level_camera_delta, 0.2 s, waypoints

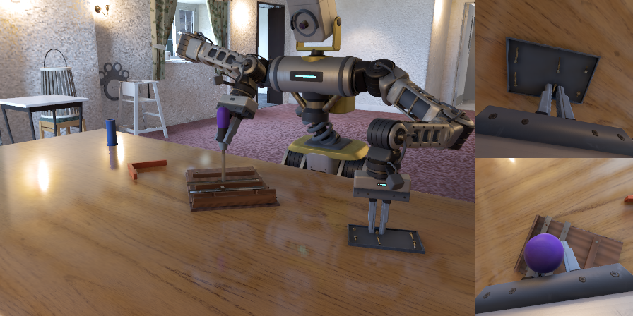R -39 234 1083, -39 86 -35, -66 0 75, 29. L 305 376 816, 0 100 0, -96 0 28, 11. Base. Camera 1151, 0 26 97, 100 0 0

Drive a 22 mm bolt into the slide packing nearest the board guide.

R500502500500500499471 L500501500500500500489
